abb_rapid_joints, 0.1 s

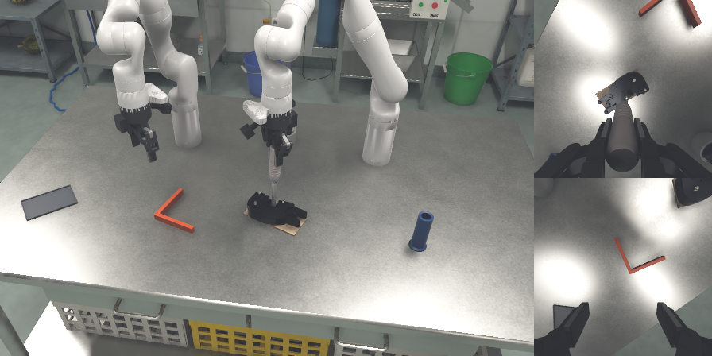R joints -26 17 -34 105 11 61 126, 431 -323 231, 0 0 -100, 67 75 0, 85. L joints 79 31 57 95 -27 69 37, 392 27 225, 0 0 -100, -80 -60 0, 30. Camera 1390 157 978, -76 -12 -64, -15 99 0
T_ROB_R: MoveAbsJ [-25.8,16.8,-34.3,105.3,10.8,61.3,125.6], vmax, fine, tool0;
T_ROB_R: g_MoveTo 85.4;
T_ROB_L: MoveAbsJ [79.3,30.8,57.3,94.6,-27.5,69.3,36.9], vmax, fine, tool0;
T_ROB_L: g_MoveTo 30.0;

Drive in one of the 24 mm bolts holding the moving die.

T_ROB_L: MoveAbsJ [79.1,31.2,57.0,94.9,-27.7,69.2,37.1], vmax, fine, tool0;
T_ROB_L: g_MoveTo 20.3;
